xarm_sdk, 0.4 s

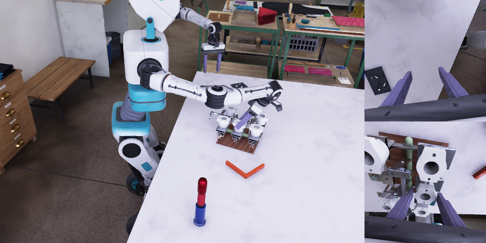R 491 -260 131, -42 27 -87, -54 -84 0, 62. L 442 224 202, -1 0 -100, -99 -13 1, 72. Base. Camera -17 -1580 1041, 13 82 -55, 99 -14 2
right.set_servo_cartesian([490.9, -259.9, 131.3, -180.0, 29.9, -32.9])
right.set_gripper_position(414)
left.set_servo_cartesian([442.2, 223.7, 201.8, 179.6, 0.0, -82.7])
left.set_gripper_position(479)
base.move(0.0, 0.0, 0.0)

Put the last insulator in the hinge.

right.set_servo_cartesian([491.1, -259.9, 173.4, -180.1, 29.9, -33.0])
left.set_servo_cartesian([442.2, 223.7, 201.7, 179.6, 0.0, -82.7])
